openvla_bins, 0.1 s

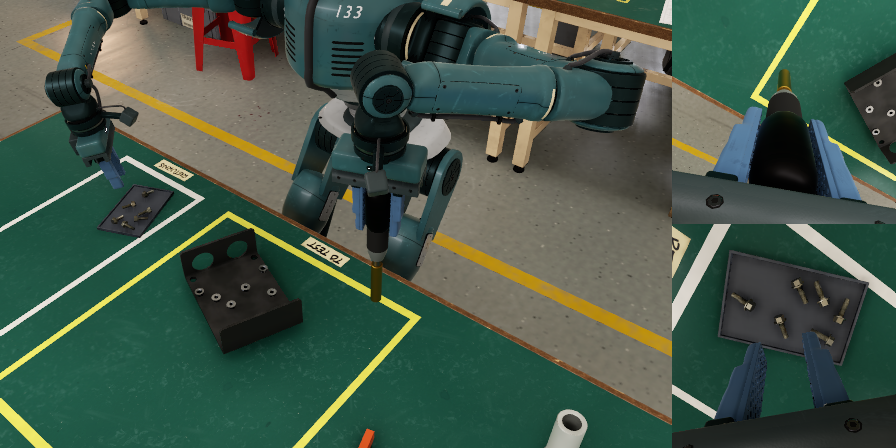R -433 -95 1308, 19 71 68, 17 66 -73, 30. L 56 -2 884, 3 74 67, -95 -19 25, 36. Base. Camera 867, -1 -76 -65

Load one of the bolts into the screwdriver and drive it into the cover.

127 133 132 128 125 125 69 113 122 134 128 128 128 0 128 128 128
